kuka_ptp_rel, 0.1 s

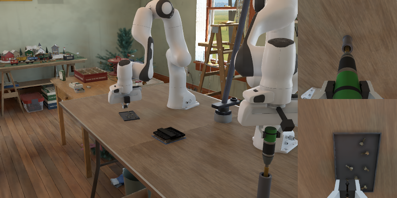R joints -16 10 12 155 -32 21 -51, 445 -375 68, -5 -15 -99, -98 22 2, 3. L joints -53 -7 19 138 3 49 -157, 453 631 259, 0 0 -100, 87 -50 0, 35. Camera 1202 1146 635, -50 -82 -30, -85 52 -2

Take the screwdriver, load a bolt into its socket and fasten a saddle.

R: PTP_REL {A1 -1.99, A2 -1.17, A3 4.89, A4 -0.44, A5 11.10, A6 0.64, A7 -8.21}
R: GRIP(0.2)
L: PTP_REL {A1 0.22, A2 -1.20, A3 -0.37, A4 -1.11, A5 0.29, A6 2.27, A7 -0.27}
L: GRIP(0.0)
